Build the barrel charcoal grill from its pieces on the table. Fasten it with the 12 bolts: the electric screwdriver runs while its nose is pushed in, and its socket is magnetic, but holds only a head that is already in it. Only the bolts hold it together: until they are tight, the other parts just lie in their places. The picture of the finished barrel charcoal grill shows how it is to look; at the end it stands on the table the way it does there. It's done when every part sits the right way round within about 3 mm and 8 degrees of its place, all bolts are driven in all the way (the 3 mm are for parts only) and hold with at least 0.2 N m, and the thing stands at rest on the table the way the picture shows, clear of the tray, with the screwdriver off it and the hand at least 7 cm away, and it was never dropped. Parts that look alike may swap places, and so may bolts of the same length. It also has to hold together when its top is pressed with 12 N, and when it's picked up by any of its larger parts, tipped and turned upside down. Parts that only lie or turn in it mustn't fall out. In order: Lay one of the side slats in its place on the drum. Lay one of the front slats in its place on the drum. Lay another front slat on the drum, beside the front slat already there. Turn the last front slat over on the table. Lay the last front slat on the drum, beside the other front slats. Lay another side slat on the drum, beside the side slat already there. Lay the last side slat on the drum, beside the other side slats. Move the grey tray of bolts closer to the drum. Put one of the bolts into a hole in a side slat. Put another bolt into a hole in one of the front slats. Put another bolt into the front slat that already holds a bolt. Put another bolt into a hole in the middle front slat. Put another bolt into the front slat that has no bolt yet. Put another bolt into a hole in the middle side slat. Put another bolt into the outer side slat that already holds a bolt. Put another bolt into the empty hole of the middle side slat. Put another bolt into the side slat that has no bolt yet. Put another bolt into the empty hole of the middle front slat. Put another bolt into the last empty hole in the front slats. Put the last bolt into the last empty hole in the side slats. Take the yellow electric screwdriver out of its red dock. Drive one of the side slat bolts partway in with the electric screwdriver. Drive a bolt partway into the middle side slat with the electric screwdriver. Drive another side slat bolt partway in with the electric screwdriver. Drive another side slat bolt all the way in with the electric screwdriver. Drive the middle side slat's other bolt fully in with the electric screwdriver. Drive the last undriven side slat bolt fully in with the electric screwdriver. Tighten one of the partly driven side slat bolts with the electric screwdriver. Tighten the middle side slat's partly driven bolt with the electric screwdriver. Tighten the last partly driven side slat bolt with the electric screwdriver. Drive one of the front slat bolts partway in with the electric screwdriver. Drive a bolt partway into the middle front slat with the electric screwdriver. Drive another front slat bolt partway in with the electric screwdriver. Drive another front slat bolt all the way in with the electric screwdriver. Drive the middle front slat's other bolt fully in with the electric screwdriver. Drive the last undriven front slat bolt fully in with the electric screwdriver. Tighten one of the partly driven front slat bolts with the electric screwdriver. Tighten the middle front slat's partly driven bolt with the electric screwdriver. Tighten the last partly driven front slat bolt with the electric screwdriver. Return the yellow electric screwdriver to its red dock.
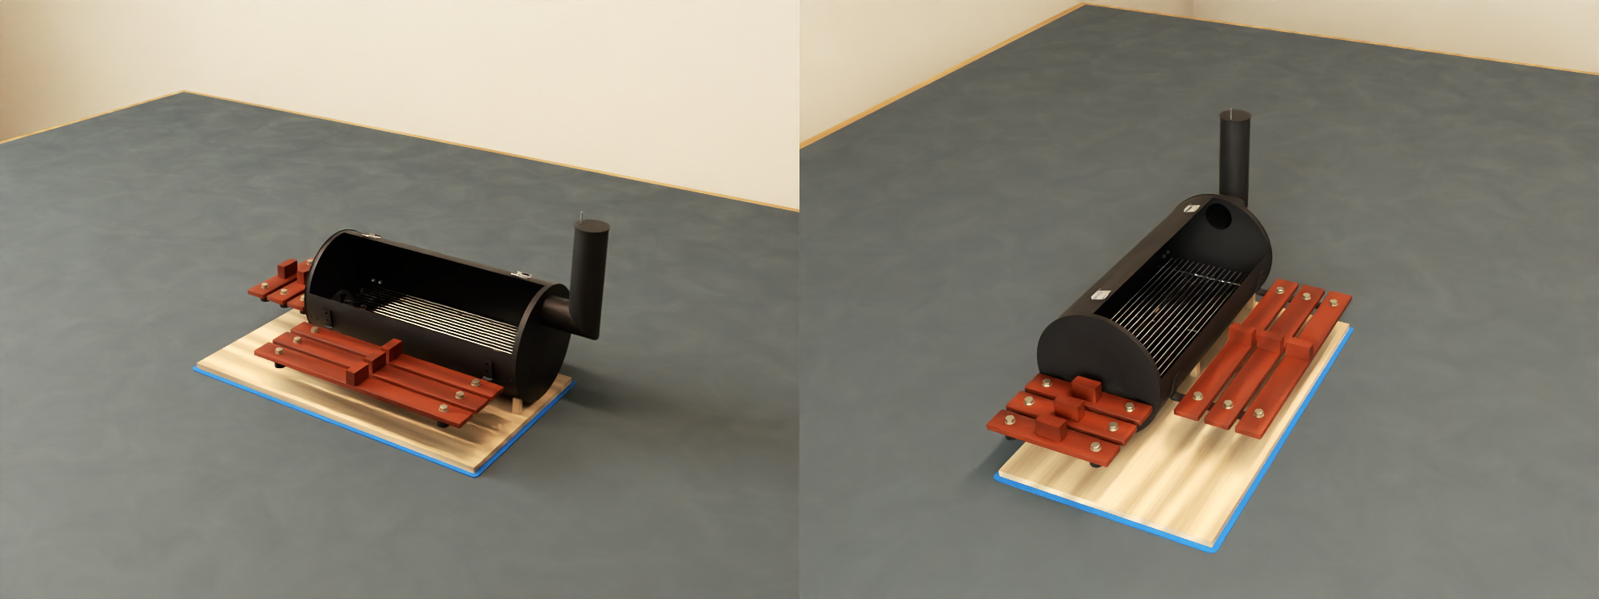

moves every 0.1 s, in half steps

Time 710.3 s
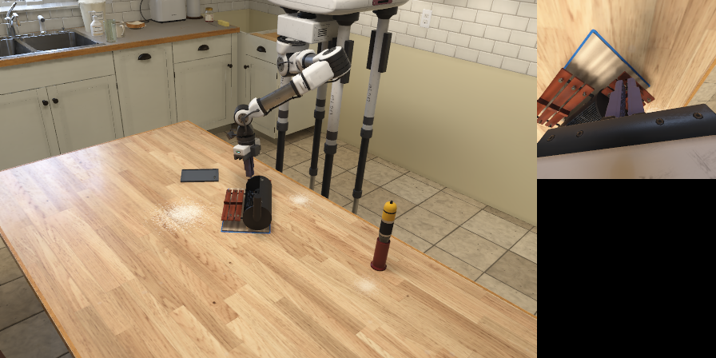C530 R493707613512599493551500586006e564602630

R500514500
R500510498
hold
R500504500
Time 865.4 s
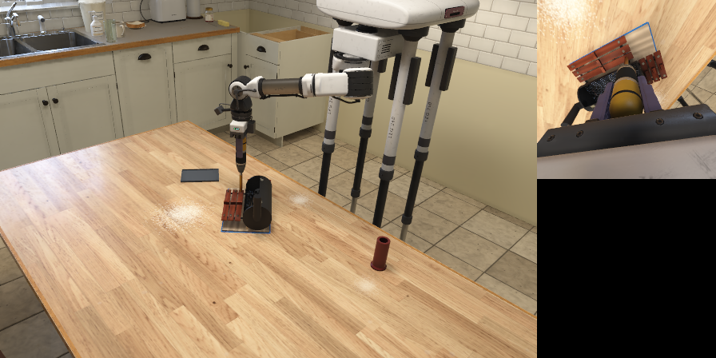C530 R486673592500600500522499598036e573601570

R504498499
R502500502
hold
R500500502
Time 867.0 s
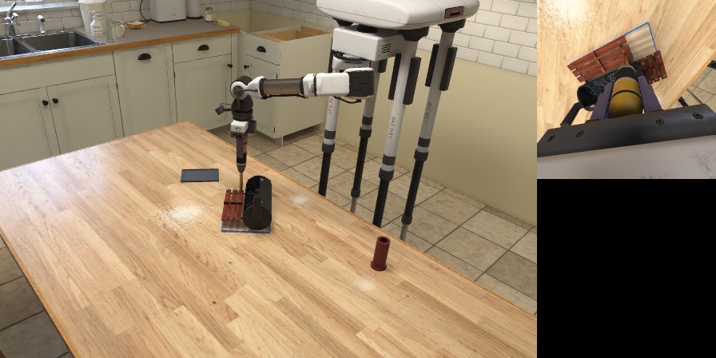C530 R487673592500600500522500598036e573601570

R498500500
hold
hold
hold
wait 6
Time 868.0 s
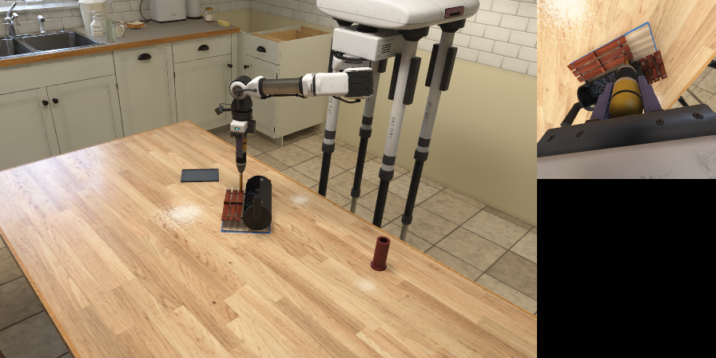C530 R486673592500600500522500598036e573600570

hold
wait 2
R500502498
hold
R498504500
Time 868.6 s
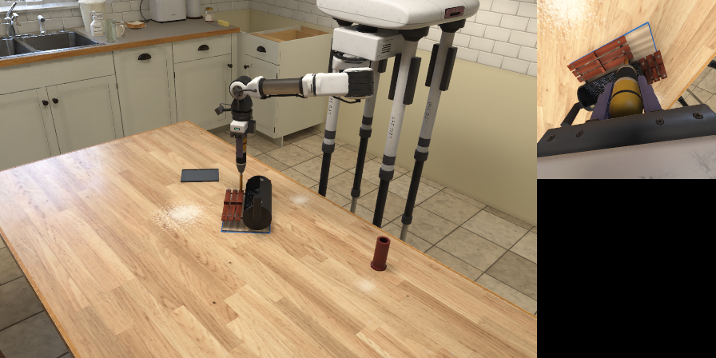C530 R486673592500600500522500598036e573601570

R498506500
R498508500
R500508498
hold
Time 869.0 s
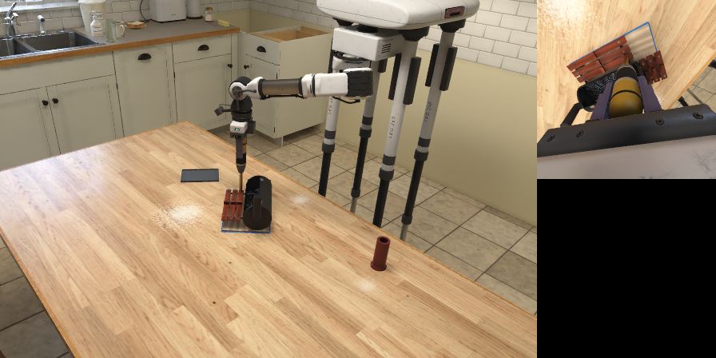C530 R486674592500600500522500598036e572601570

R498506498
R498506498
R500506498
R502506498
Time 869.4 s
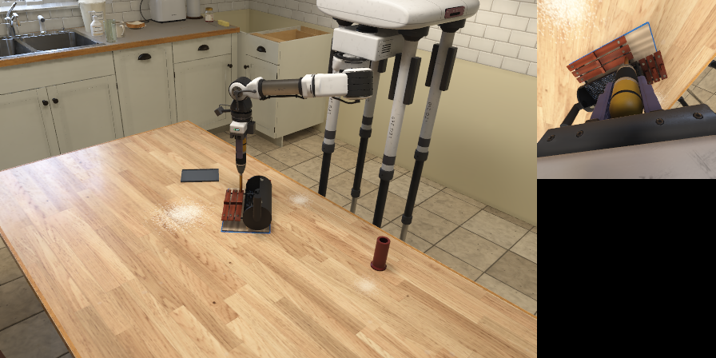C530 R486674592500600500522500598036e572601570

R502506500
hold
R500506502
R498506502
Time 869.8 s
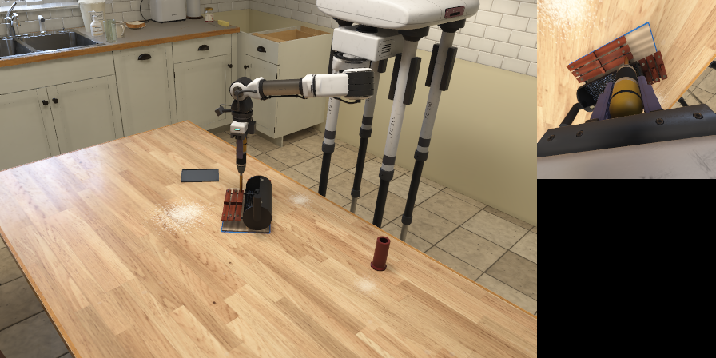C530 R486674592500600500522500598036e573601570

hold
R498506500
R498504498
hold
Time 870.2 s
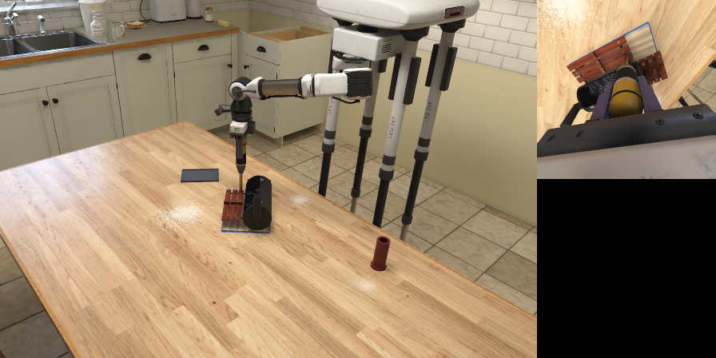C530 R486674592501600500522500598036e572601570

R500504498
hold
hold
R500504500
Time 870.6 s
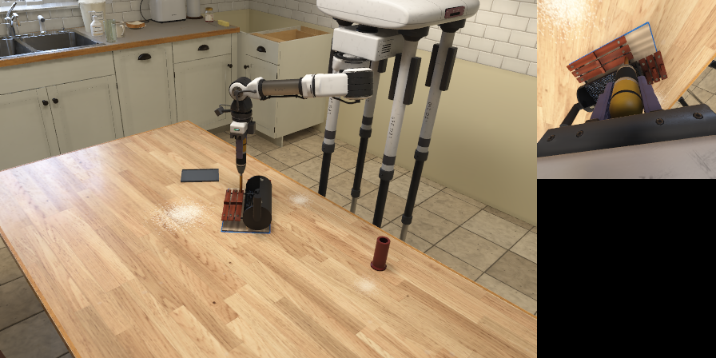C530 R486674592500600500522500598036e572601570

hold
hold
hold
hold
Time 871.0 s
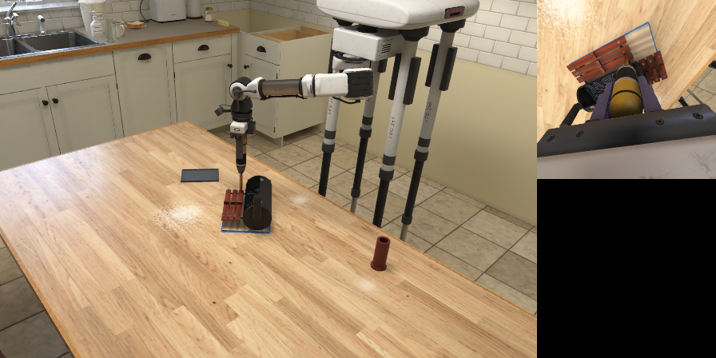C530 R486674592500600500522500598036e572601570

hold
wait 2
R500500500
R500496500
hold
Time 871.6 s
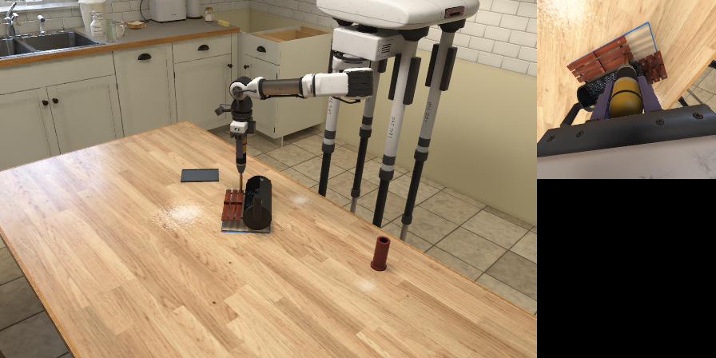C530 R486674592500600500522500598036e573601570

hold
hold
hold
hold
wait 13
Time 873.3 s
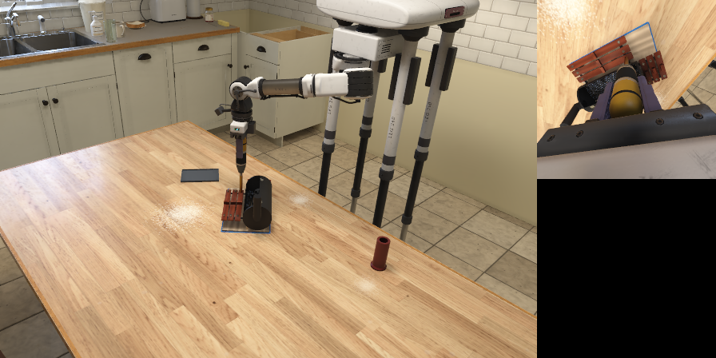C530 R486674592500600500522500598036e573601570

hold
hold
hold
hold
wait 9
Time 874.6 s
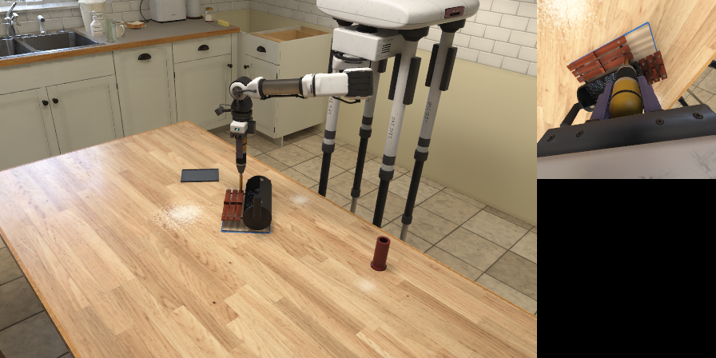C530 R486674592500600500522500598036e573601570

hold
hold
hold
hold
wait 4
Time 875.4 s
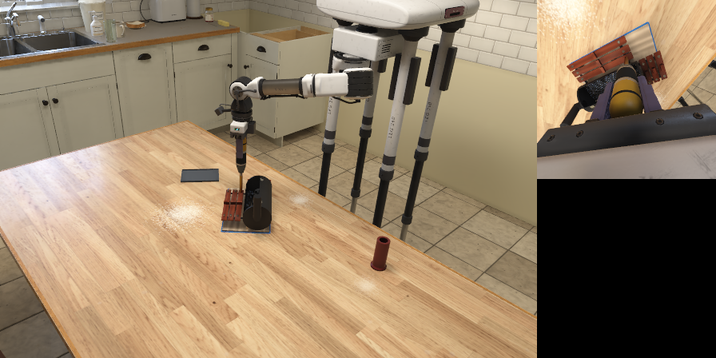C530 R486674592500600500522500598036e573601570

hold
hold
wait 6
R500492498
R500486500
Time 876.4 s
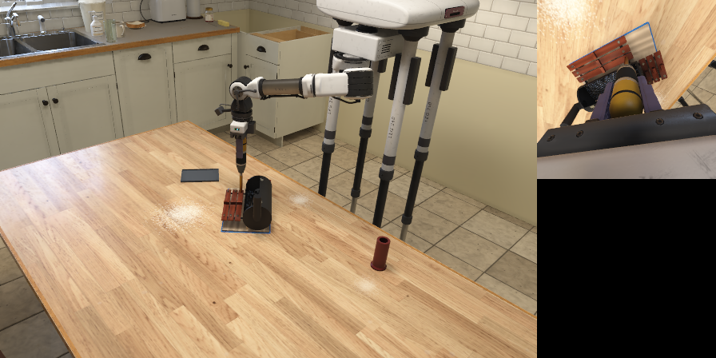C530 R486674592500600500522500598036e573601570

R500482500
R498484500
R487486496
R475484491
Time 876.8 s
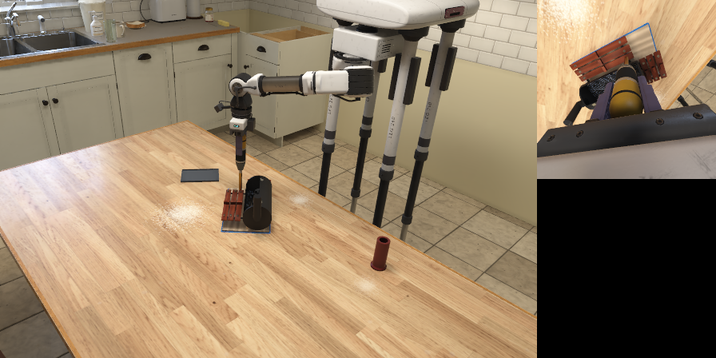C530 R486671592500600500522500598036e572599570

R474492490
R480504491500502500500
R489508493
hold
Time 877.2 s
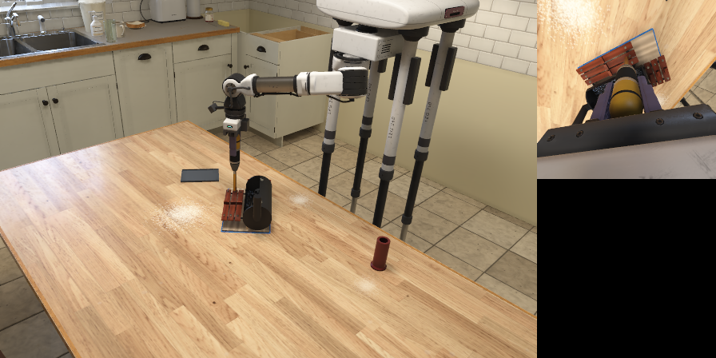C530 R481671590500600500523500597036e568601570

R500498500
hold
hold
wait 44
R500498502
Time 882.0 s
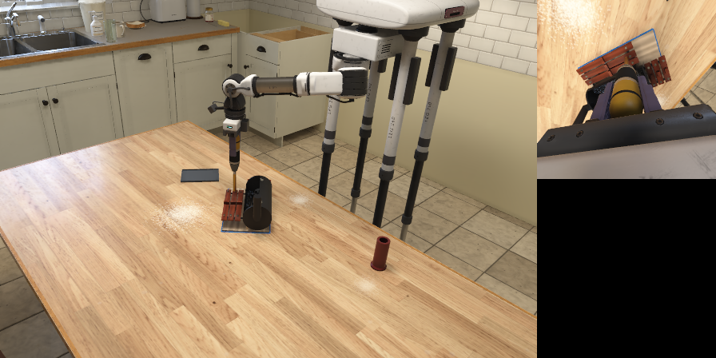C530 R481671590500600500523500597036e568601570

R501498506
R501500510
R502500514
R502502514
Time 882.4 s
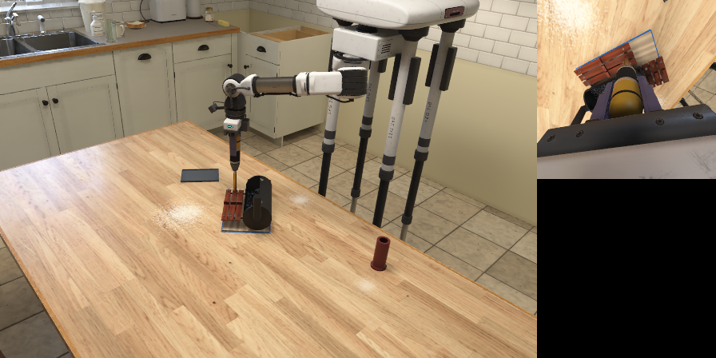C530 R481672592500600500523500597036e568600571

R501502508
R500502502
R500502500
R500502498
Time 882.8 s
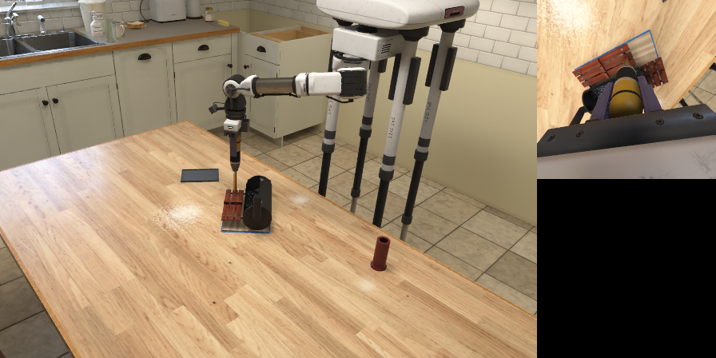C530 R481673592500600500523500597036e568601570

hold
R500498498
hold
R502498500
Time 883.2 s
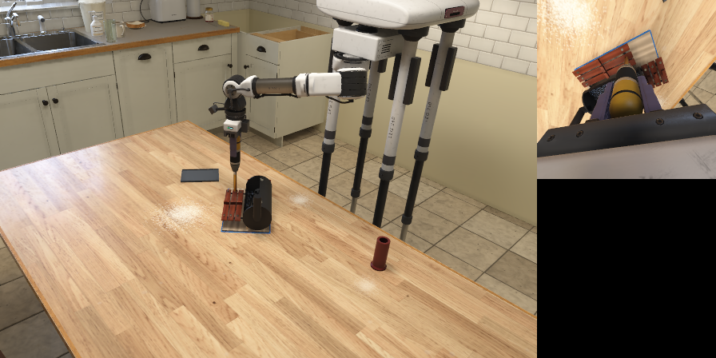C530 R481673592500600500523500597036e568601570

hold
R502498502
R500498502
R498498502
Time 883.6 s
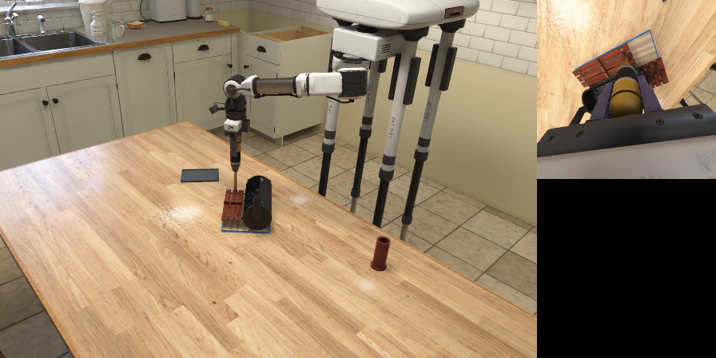C530 R481673592500600500523500597036e568601570

hold
R498498500500506500500
R500500500500522500500
R500500500500534500500
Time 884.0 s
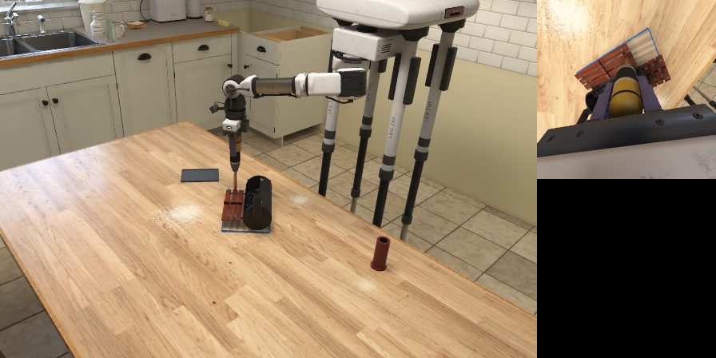C530 R481673592500600500533500595036e567601570

R500500500500538500500
R500500498502540500500
R500500498502540500500
R500500500500538500500
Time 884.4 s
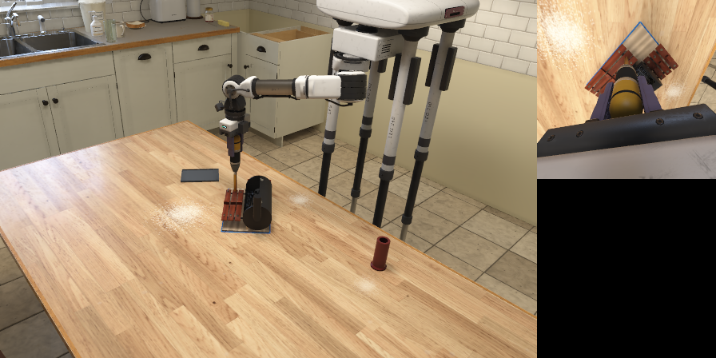C530 R481673592501600500558500581036e568603570

R500498502500538500500
R500498500500538502500
R500498500500538502500
R500498500500538500500
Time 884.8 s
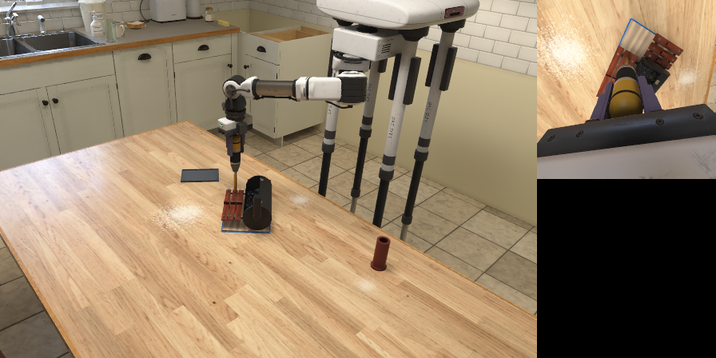C530 R481673592500600500579500562036e568605569

R498498500500540500500
R500498500500538500500
R500498500500538500500
R500498500500538500500
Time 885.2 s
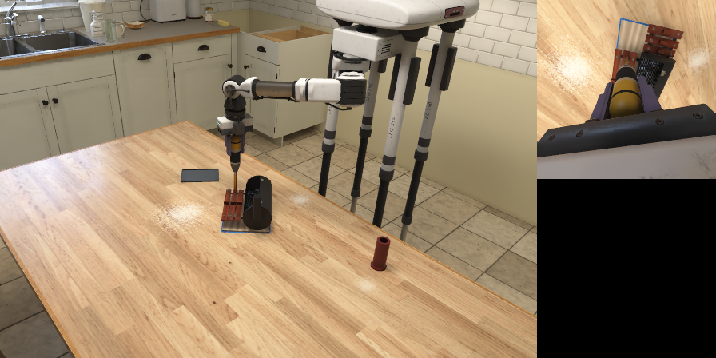C530 R481673592500600500593500536036e568606569

R500498500500538500500
R500498500500532500500
hold
R498498500500504500500
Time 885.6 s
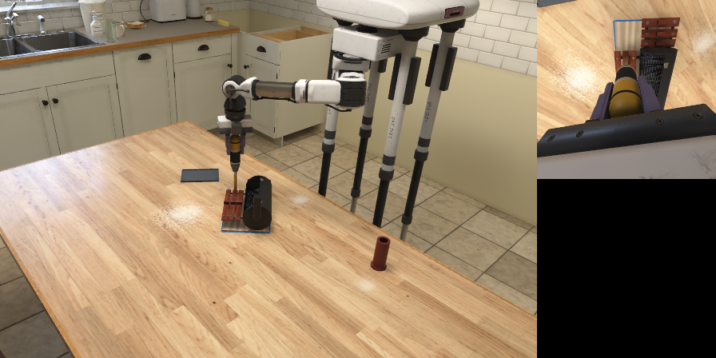C530 R481673592500600500598500519036e568607569

R496498499
hold
R498498500500500502500
hold
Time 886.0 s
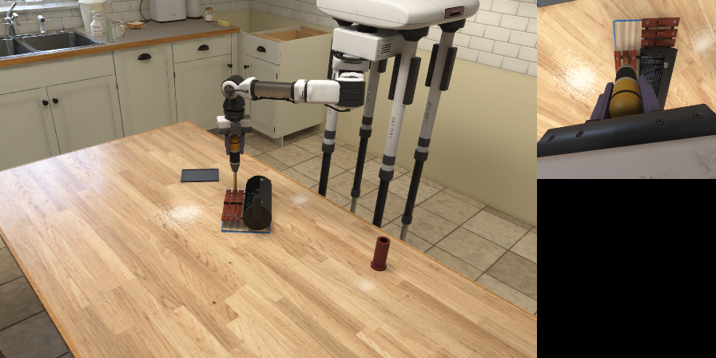C530 R481673592501600500598499519036e567608569

R498500500
hold
hold
hold
hold
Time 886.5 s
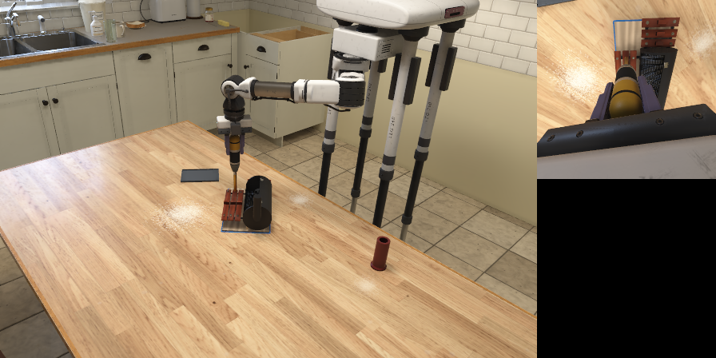C530 R480673592501600500598499519036e567608569

hold
hold
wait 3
R496498501
R494498499
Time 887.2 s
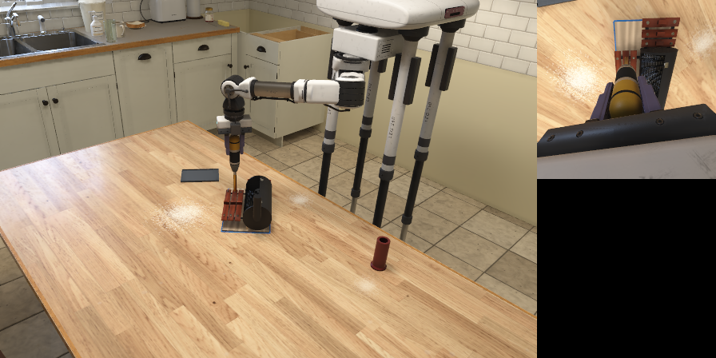C530 R480673592501600500598499519036e567608569

hold
hold
R504500497
hold
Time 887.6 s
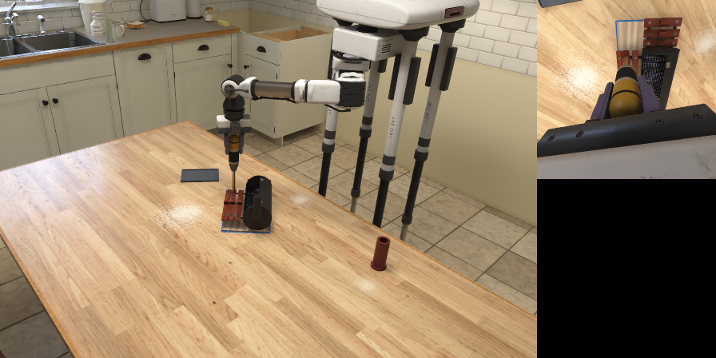C530 R480673592499600500598501519036e567608569

R504502499
R502502502
R503502504
R500502502
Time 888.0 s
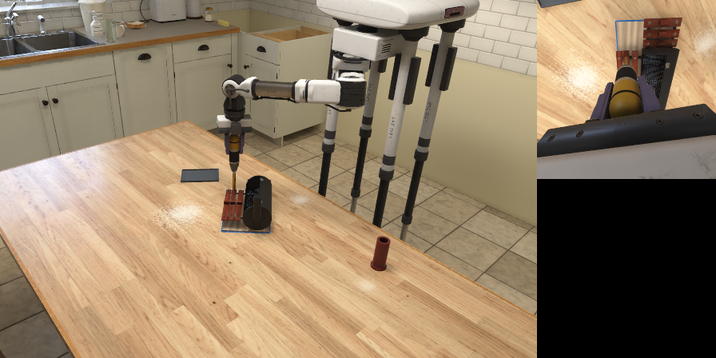C530 R480673592500600500598500519036e567608569

R498502502
R496498501
R496498501
R498498498
